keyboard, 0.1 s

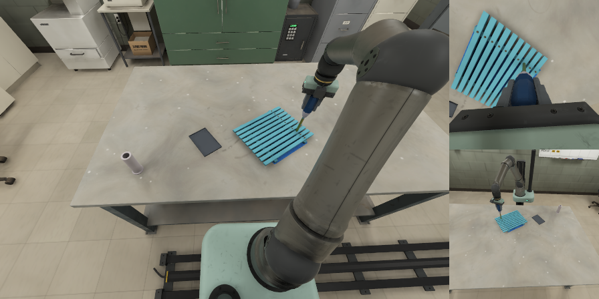R 350 490 561, 0 100 1, 96 1 -28, 33. Base. Camera 670, 0 82 57, 100 0 0

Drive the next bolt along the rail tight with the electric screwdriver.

> w1 x10
